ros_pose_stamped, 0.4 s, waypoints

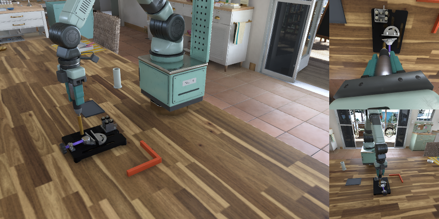R 464 66 196, -1 -1 -100, -22 98 0, 34. Camera 705 935 613, -51 -71 -47, -81 58 1
pose: {position: {x: 0.4641, y: 0.0665, z: 0.1963}, orientation: {x: 0.111, y: -0.994, z: 0.002, w: 0.006}}
gripper: {position: 0.0340}

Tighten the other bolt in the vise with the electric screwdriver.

pose: {position: {x: 0.4643, y: 0.0665, z: 0.1883}, orientation: {x: 0.111, y: -0.994, z: 0.002, w: 0.006}}
gripper: {position: 0.0000}
